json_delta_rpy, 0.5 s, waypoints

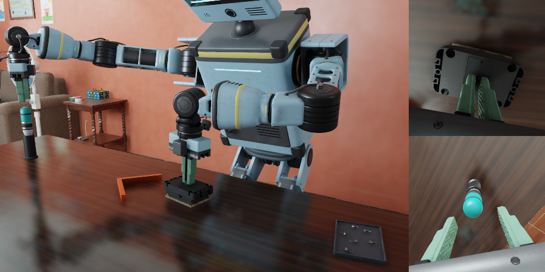R 512 -672 224, 0 0 -100, -70 -71 0, 60. L 485 33 56, -1 -5 -100, 16 99 -5, 7. Base. Camera 1237 604 414, -80 -55 -25, -57 82 -1

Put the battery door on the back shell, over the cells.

{"right": {"position": {"x": 0.1, "y": 0.2, "z": 0.1}}, "left": {"position": {"x": -0.1, "y": -2.0, "z": -3.7}, "rotation": {"roll": 2.8, "pitch": -0.2, "yaw": 0.0}, "grip": 0.00}}
